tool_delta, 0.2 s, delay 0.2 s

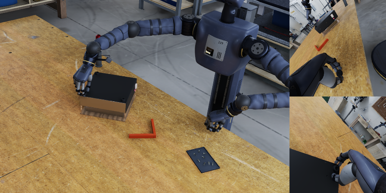R -238 1021 1569, 0 100 1, -45 0 -89, 31, tips 15 24 124, 24 70 125, 6 70 125, -10 40 66, -21 39 59. L 418 1118 1442, 0 100 1, 96 0 -28, 17, tips 15 -28 124, 24 -59 125, 6 -60 124, -10 -40 64, -21 -39 58. Base. Camera 1152, 4 55 84, 100 -6 0

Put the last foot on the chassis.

R500500501500500500501t500500500i500500500m500500500r500500500l500500500 L500500499500500500485t501490497i499505499m500505499r500500495l501500495 B500500500
